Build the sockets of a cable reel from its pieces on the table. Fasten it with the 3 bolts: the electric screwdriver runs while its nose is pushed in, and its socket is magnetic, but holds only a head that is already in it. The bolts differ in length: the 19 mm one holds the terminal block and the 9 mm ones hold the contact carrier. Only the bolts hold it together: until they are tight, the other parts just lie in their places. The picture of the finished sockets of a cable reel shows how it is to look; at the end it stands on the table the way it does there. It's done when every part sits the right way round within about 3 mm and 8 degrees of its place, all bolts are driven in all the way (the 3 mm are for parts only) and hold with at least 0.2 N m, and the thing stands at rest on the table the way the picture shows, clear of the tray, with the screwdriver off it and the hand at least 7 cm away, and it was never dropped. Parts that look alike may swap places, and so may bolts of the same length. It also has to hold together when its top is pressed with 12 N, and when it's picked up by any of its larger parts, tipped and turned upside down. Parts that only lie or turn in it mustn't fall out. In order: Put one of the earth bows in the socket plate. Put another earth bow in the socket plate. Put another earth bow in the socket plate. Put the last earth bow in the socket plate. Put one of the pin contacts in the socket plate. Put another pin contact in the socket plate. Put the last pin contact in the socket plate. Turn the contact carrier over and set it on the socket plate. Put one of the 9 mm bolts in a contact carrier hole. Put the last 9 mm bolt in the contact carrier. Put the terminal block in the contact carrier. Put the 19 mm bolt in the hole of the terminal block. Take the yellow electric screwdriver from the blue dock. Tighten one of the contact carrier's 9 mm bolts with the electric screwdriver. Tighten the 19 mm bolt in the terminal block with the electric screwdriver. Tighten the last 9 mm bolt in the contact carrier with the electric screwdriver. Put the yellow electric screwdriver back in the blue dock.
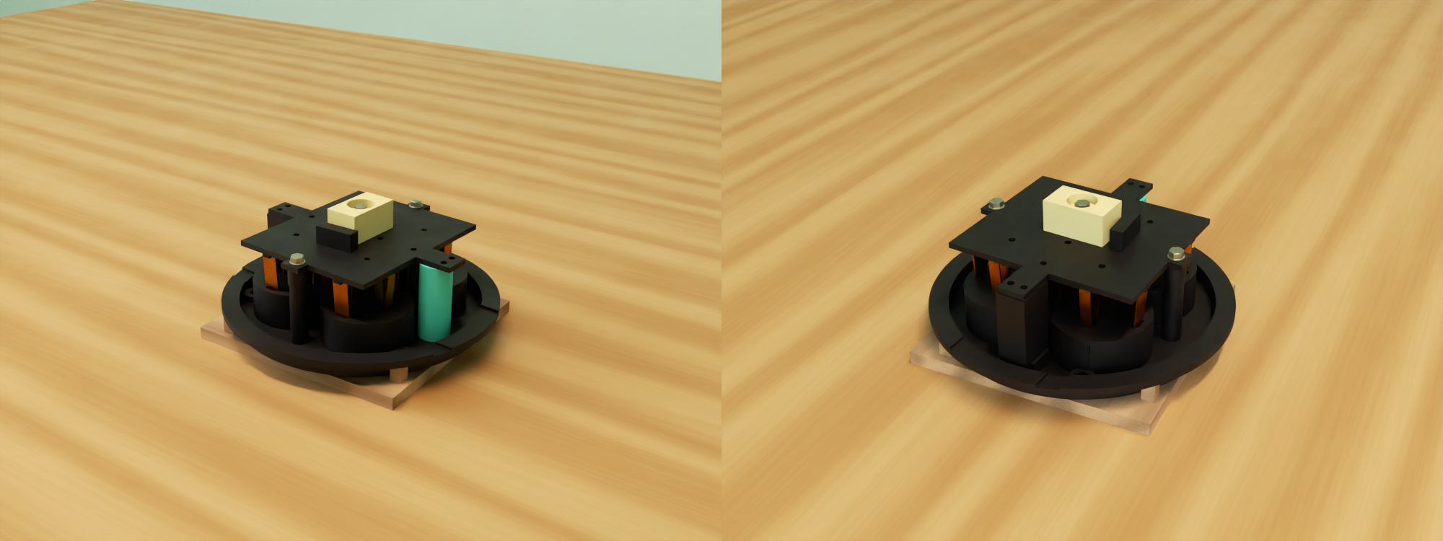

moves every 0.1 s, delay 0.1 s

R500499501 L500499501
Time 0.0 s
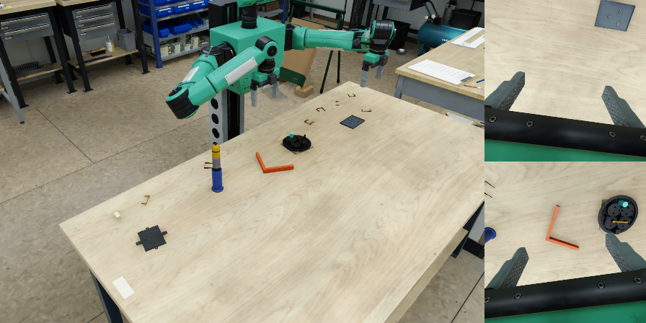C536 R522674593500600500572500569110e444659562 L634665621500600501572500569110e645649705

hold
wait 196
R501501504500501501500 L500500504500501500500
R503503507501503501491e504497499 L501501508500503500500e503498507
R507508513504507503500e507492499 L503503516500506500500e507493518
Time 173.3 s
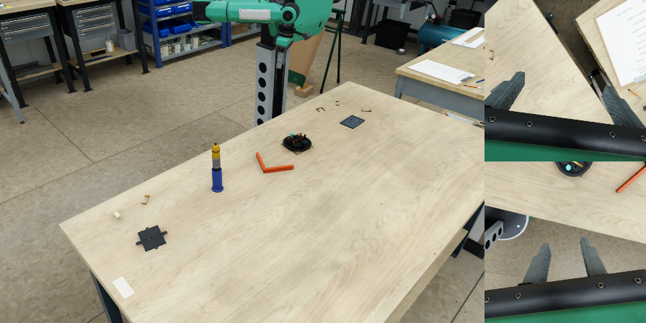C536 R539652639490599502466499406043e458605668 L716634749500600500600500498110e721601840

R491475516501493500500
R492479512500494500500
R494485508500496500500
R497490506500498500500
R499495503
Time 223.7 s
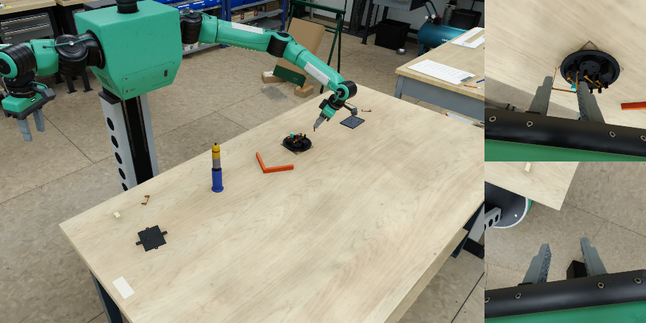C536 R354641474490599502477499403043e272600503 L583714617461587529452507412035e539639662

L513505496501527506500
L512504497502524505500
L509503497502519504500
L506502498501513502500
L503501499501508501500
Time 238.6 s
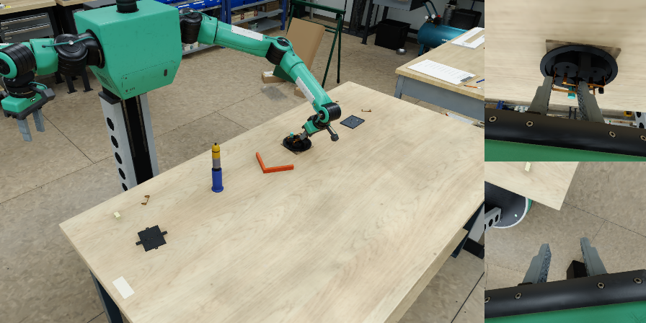C536 R354641474490599502477499403043e272599503 L570726610471582549415501447035e538643654

hold
L500500501
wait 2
L500500501499499500500
hold
L499499501
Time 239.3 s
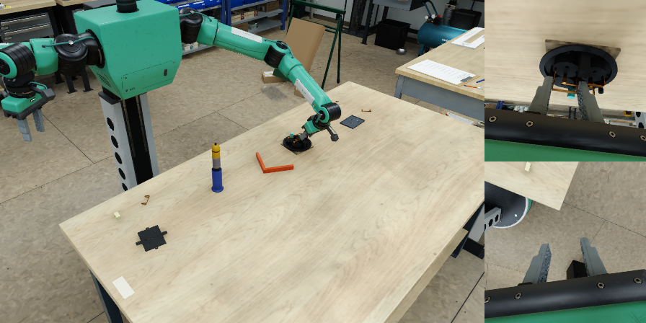C536 R354641474490599502477499403043e272599503 L570726610470582548415501447035e537647655

hold
L500500501
hold
L500499500
L499499501
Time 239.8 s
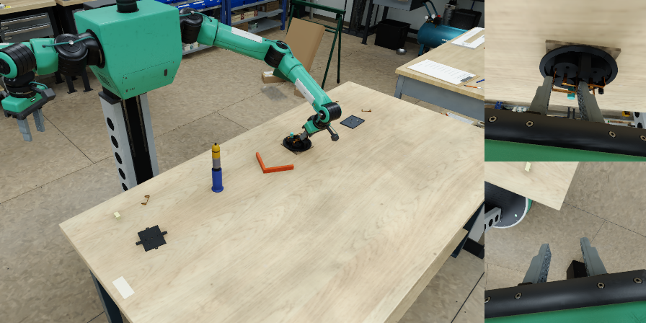C536 R354641474490599502477499403043e272599503 L570726610470583548416500447035e537647656

L499500501
hold
L500501501
hold
L499501500500499500500
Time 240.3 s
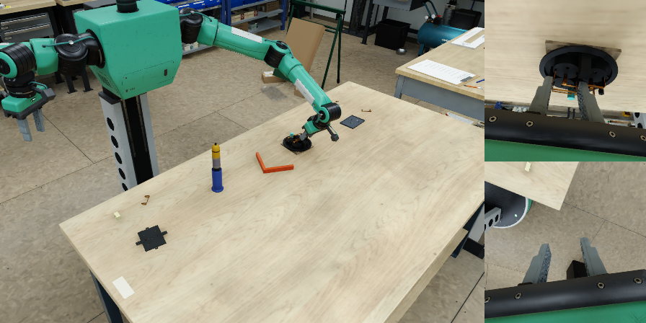C536 R354641474490599502477499403043e272599503 L570727610470583548415500447035e537648656

hold
L499501501
L500501501
L500501501499500500500
hold
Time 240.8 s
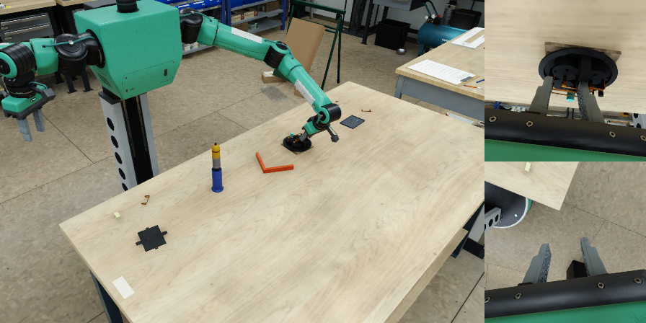C536 R354641474490599502477499403043e272599503 L570728610470583547416500446035e537648655

L500500501
L499501500499500499500
L499501500
L500501501499500500500
L500501501
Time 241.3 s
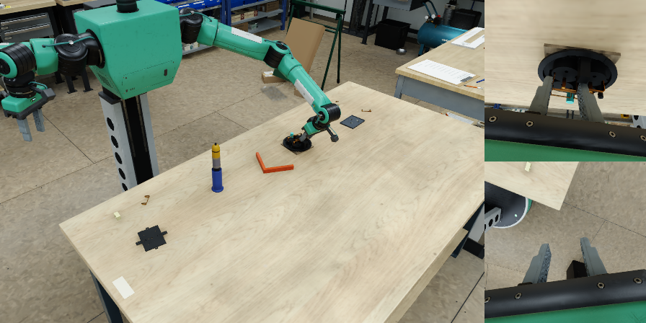C536 R354641474490599502477499403043e272599503 L570728610470584546416500446035e536648656

hold
L499501500499500500500
hold
hold
L499500501
L499499501499500500500
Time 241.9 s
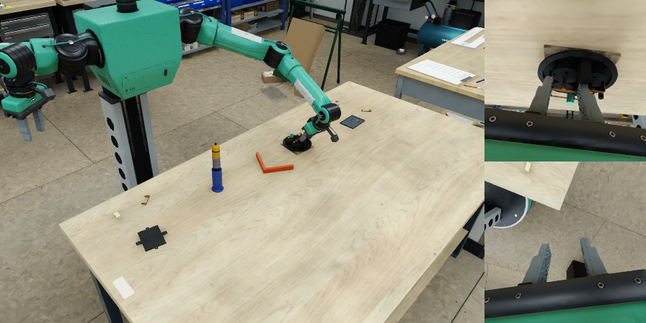C536 R354641474490599502477499403043e272599503 L570729610470584545416499446035e536648656

hold
L499499501500500500500
hold
hold
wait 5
L500499501500500500514
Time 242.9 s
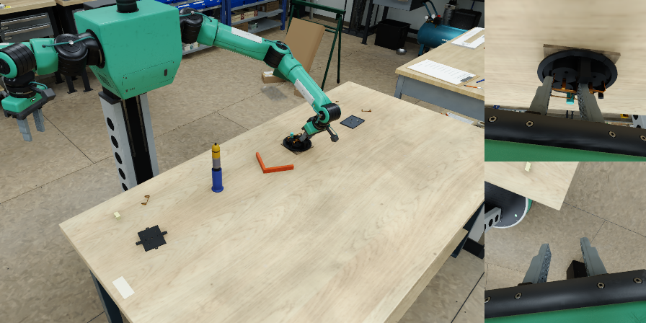C536 R354641474490599502477499403043e272599503 L570729610470584545416498446035e536648657

L500499501500500500507
hold
hold
hold
L499498500
L499496500499500500500
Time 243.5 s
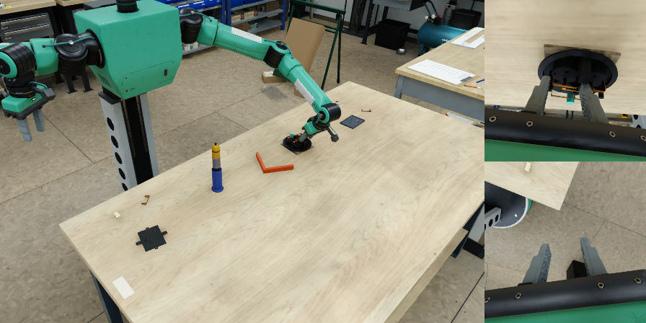C536 R354641474490599502477499403043e272599503 L570729610470584545416498446042e536648657

L499492500497499499500
L500488499496499498500
L503482496492499495500
L506477493487499492500
L508474489483499489500
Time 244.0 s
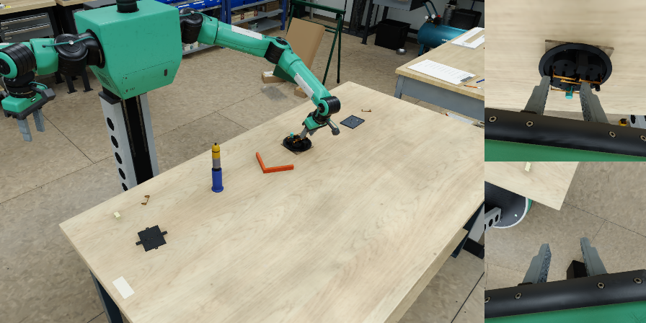C536 R354641474490599502477499403043e272599503 L571723609474589537416498445042e537645662

L509473486481500488500
L507478488484500490500
L505484492489500493500
L502492496494500496500
hold
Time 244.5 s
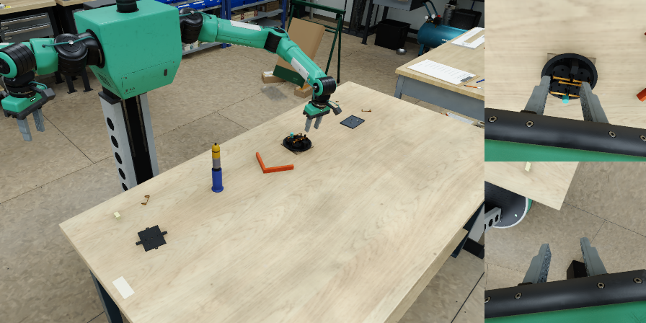C536 R354641474490599502477499403043e272599503 L575712603490599512416498446042e536638676

hold
hold
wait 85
B500504500
B500510500
B500518500
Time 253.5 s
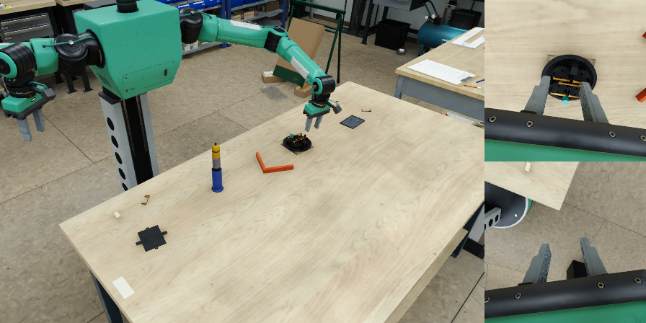C536 R354641474490599502477499403043e273599503 L575711603490599511416498445042e536638677

B500526500
B500533500
B501539500
B501546500
B500552500
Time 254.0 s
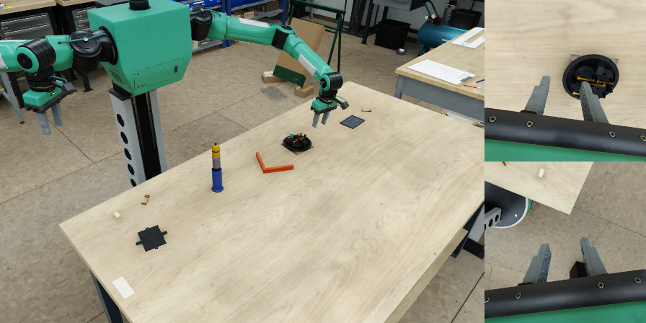C536 R365641484490599502477499403043e283599513 L585711613490599511416498445042e546638687

B500557500
B501561500
B501565500
L500499500 B500570501
B500571501
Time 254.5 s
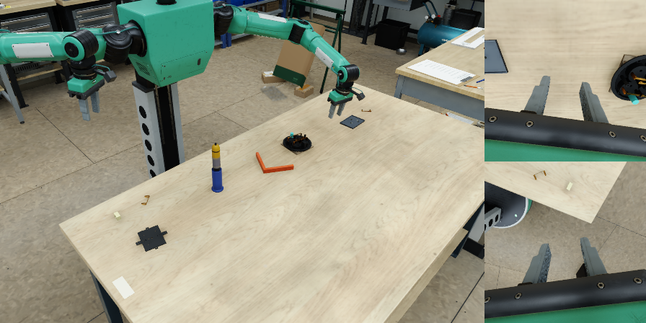C536 R387641505490599502477499403043e306599535 L608711634490599511416498445042e569638708

B500574500
B501573500
B501574500
B501574500
B500572500
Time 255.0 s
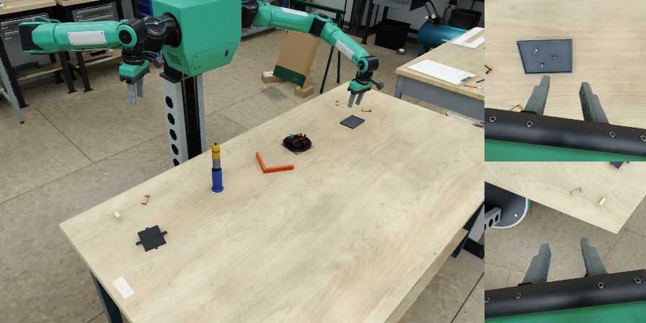C536 R416641532490599501477499403043e334599561 L636711661490599511416498445042e597638735

B500568500
B500565500
B501562500
B501559501
B501553500
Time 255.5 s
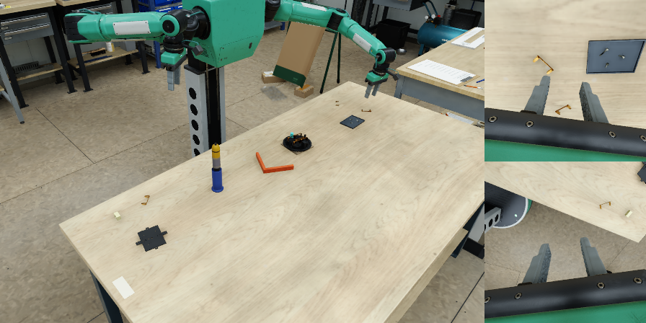C536 R442641557490599501477499403043e360599586 L662711686490599511416498445042e623638760

B500546500
B500540500
B500534500
B500527500
B500519500
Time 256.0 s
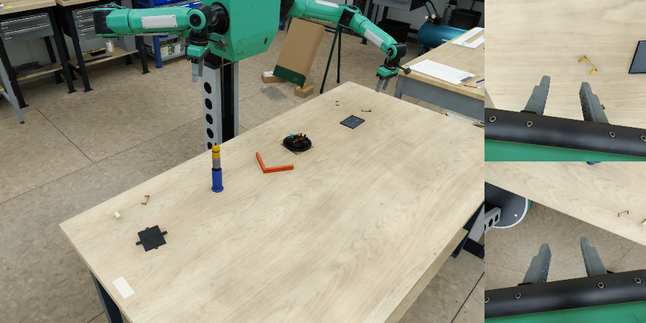C536 R459641573490599501477499403043e377599602 L680711703490599511416498445042e640638776

B500512500
hold
hold
hold
hold
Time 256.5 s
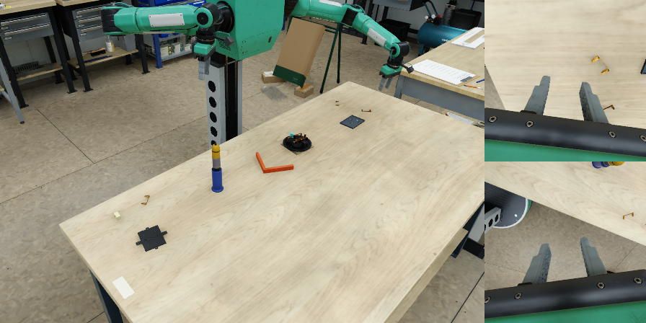C536 R463641577490599501477499403043e381599606 L684712706490599511416498445042e644638780

hold
hold
hold
hold
hold
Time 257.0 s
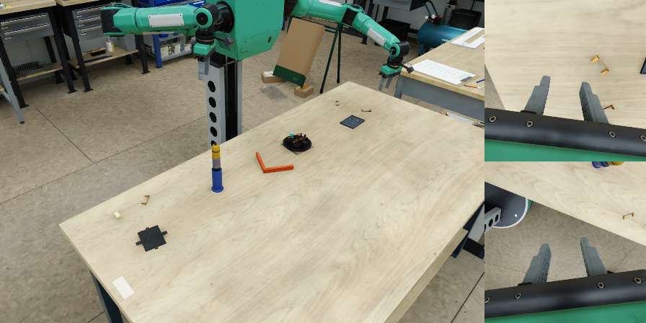C536 R463641577490599501477499403043e381599606 L684712706490599511416498445042e644638780

hold
hold
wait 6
L497500501498502500500
L495500501496504499504
L492500501495509497500
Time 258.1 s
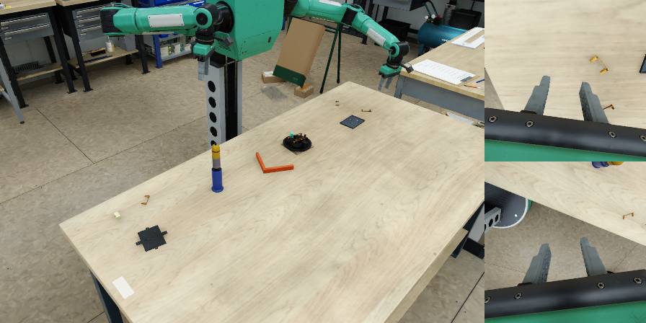C536 R463641577490599502477499403043e381599606 L683712706491599509415497447042e644638781

L488500502493514496500
L484499502491519496500
L482498503489522496500
L480498502487523497500
L478498502487524498500
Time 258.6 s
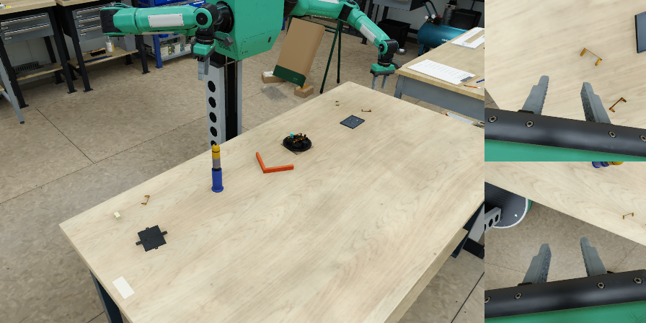C536 R463641577490599502477499403043e381599606 L676712707499600495403498476046e641635791

L477499502487524499506
L478499503486524500504
L478499503486524501500
L476499504487524502500
L475498504487524504500
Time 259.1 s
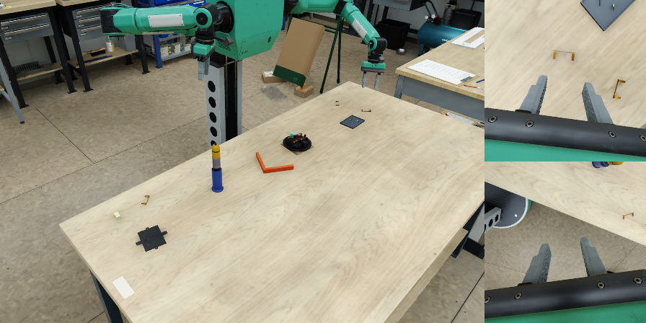C536 R463641577490599502477499403043e381599606 L664711708492596473402498521050e635630804

L476498504487525505504
L477498505488525506500
L476499505489525507500
L476502505489524508500
L476506505490524509500
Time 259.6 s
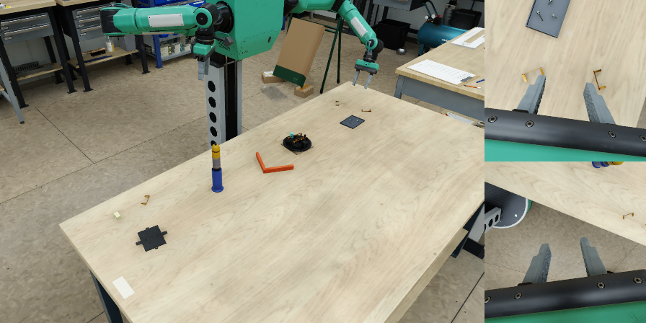C536 R463641577490599502477499403043e381599606 L651711710468586461421498562054e632627809

L479510505491524510500
L480514505492525510505
L482517505492525511500
L483518506493525512500e509525475
L484518507495525512500
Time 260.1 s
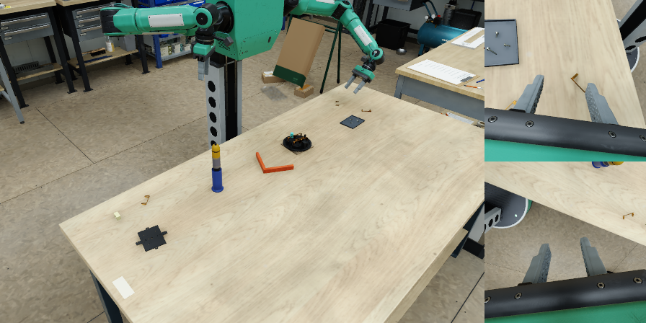C536 R463641577490599502477499403043e381599606 L641718712437572470456499590059e634636803

L485516507496525512500
L484517508498524512500
L484517509499524512503
L487515508499522511500
L490512506500518510500
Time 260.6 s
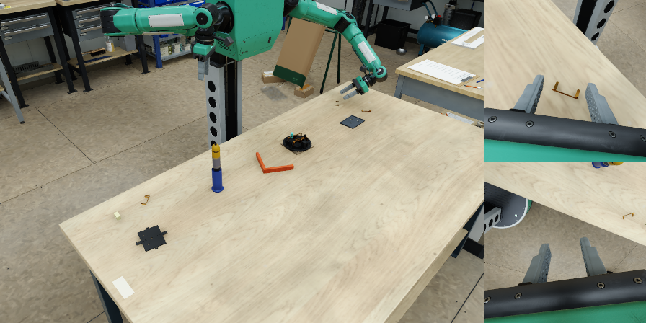C536 R463641577490599501477499403043e381600606 L633727716416554499499500600059e638650787

L493508505501513507500
L495505504501508504495
L497502503500504501500
hold
L500500501
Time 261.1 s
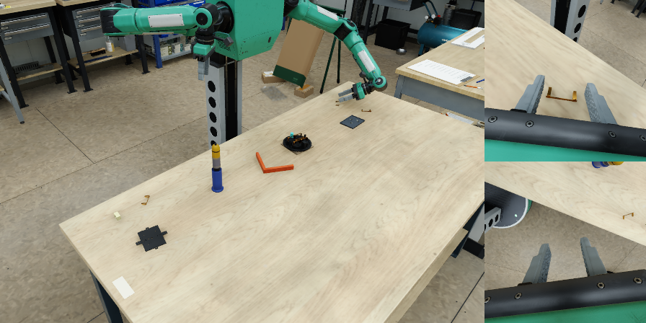C536 R463641577490599502477499403043e381600606 L630731718412546515516500599057e638656778

hold
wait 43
L499500501
L499501501
L499502501
L499503501
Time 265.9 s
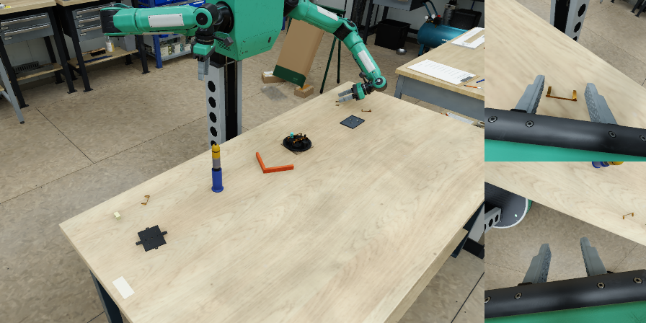C536 R463641577490599502477499403043e381600606 L631731718412546515516500599057e638657778

L499504501
L499505500
L499505500
L499505501
L499505501
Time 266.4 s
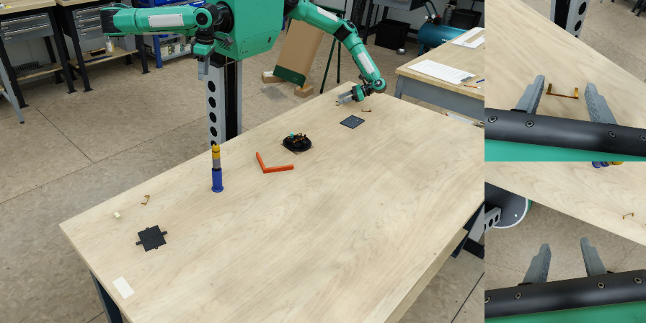C536 R463641577490599502477499403043e381600606 L630734718412546515516500599057e638658777

L499504501
L500504500
L500504501500500499500
L499504501
L499503501
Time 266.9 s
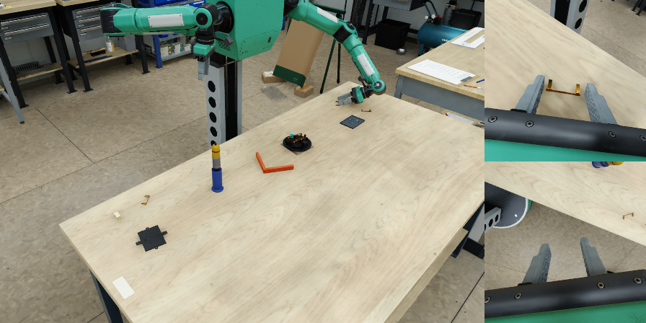C536 R463641577490599502477499403043e381600606 L630737718413546515516500599057e637659776

L500503501
hold
L500501500
L500499501
hold
hold
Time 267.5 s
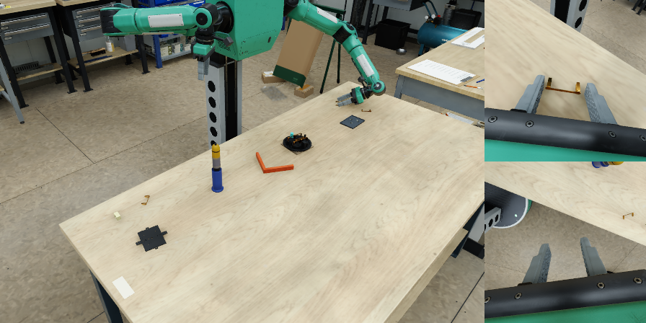C536 R463641577490599501477499403043e381600606 L630738718413547515516500599057e637660775

hold
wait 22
L499500500500500500497
L499500500500501500507
L500499500
L500499500500500500500
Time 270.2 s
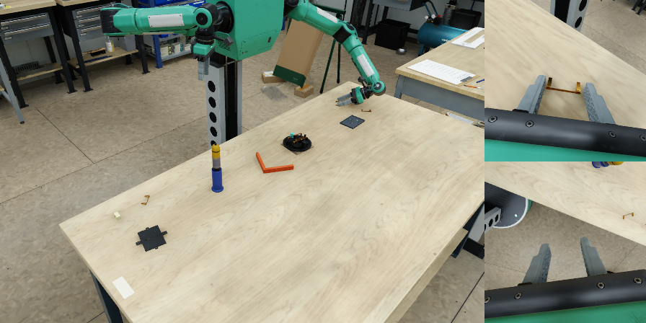C536 R463641577490599502477499403043e381600606 L630738718413547515517500599054e637660775

hold
hold
L500500501500500500495
hold
hold
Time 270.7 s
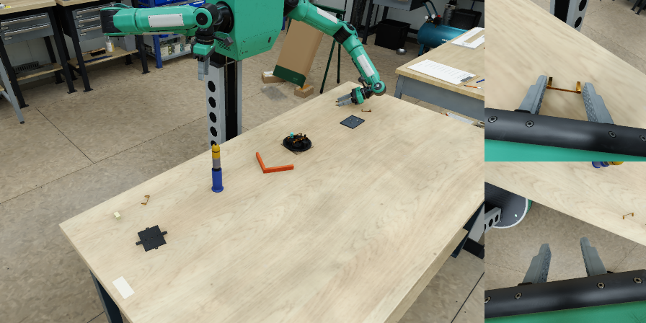C536 R463641577490599502477499403043e381600606 L631738718413546515517500599050e637660775

hold
L499499500500500500496
hold
L499499501500500500490
hold
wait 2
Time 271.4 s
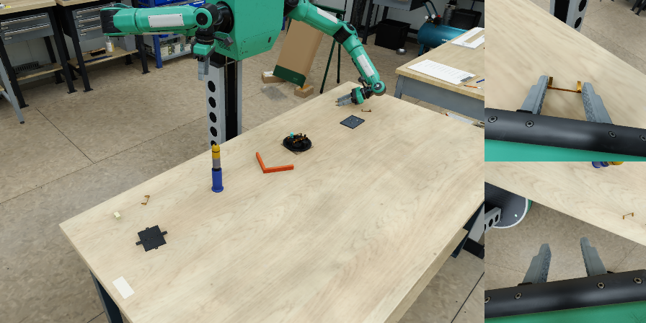C536 R463641577490599502477499403043e381600606 L630738718413546515517500599049e637660775

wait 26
L500497501
L500494502
L498489501501501500500
L496485498500502498500
L493480492499504494500
L490475487498505490500
